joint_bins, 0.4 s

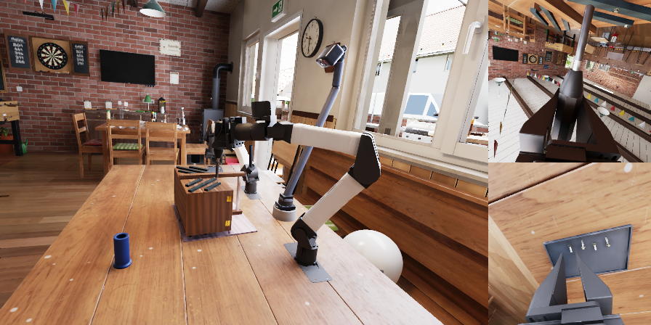R joints -73 48 57 73 90 -68, 156 -753 29, 1 -3 -100, 9 100 -3, 22. L joints 44 -33 120 11 90 1, 315 54 318, 71 -69 -14, 69 72 -2, 34. Camera 474 923 483, -28 -93 -24, -96 27 7

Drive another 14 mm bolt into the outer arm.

128 128 128 128 128 128 75 128 124 124 115 128 128 77
